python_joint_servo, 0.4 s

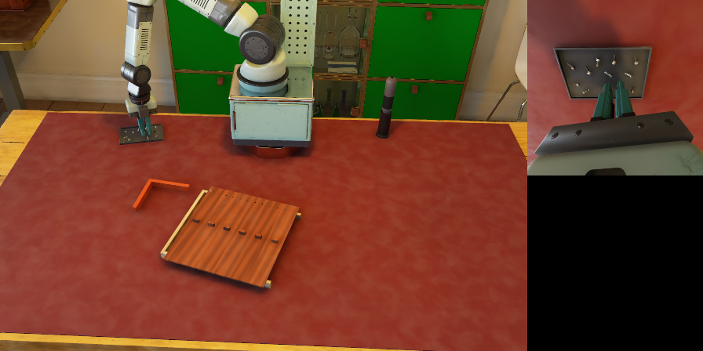R joints 104 55 15 117 -55 15 -65, -9 -437 30, 1 0 -100, -39 92 0, 10. Camera 1525 58 1129, -77 -4 -64, -5 100 -1
arm.servo_j([1.824, 0.962, 0.270, 2.043, -0.954, 0.270, -1.132])
arm.gripper.move(0.010)

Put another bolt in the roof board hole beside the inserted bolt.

arm.servo_j([1.790, 0.988, 0.227, 2.035, -0.969, 0.236, -1.102])
